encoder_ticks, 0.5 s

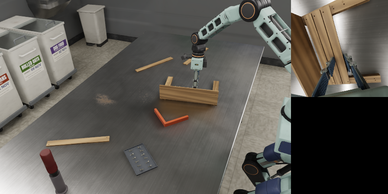R joints 28 50 1 83 9 54 -45, 533 -216 36, -4 18 -98, 20 -96 -18, 37. Torso joints 302. Base. Camera 194 940 859, 40 -70 -59, -89 -46 -6
2370,2612,2061,2993,2153,2663,1538,37,302,0,0,2048

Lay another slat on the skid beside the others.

2374,2589,2060,2984,2150,2697,1539,37,302,0,0,2048
